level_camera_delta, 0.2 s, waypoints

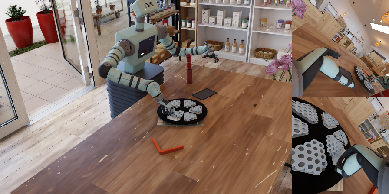R 67 969 1520, -4 100 2, 88 4 -48, 0, tips 15 34 90, 16 42 91, 5 37 53. L 416 852 2083, -60 3 -80, -80 -10 59, 81, tips 13 10 103, 18 -88 105, 4 -90 106. Base. Camera 1007, -3 48 88, 100 7 0

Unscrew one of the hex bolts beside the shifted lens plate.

R499500499500444500501t500503499i501496497m500500500 L500500500501499500499t500499500i500499500m500500500 B501500500
